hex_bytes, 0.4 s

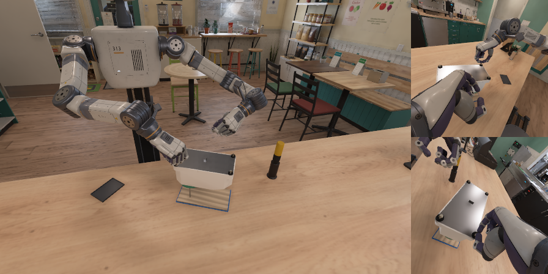R -93 479 562, 5 100 8, 96 -2 -27, 0, tips 18 35 106, 19 51 108, 7 44 65, -10 42 57, -21 41 52. L 40 437 736, -74 64 21, 27 0 96, 6, tips 18 -32 106, 18 -62 107, 7 -43 74, -10 -40 66, -21 -39 59. Base. Camera 687, 1 55 84, 100 -2 0

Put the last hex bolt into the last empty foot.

7FE7FF819800800800FFF8008008008008008008008008008008008008008008007EC800810800800800EF1800800800800800800800800800800800800800800800800800800
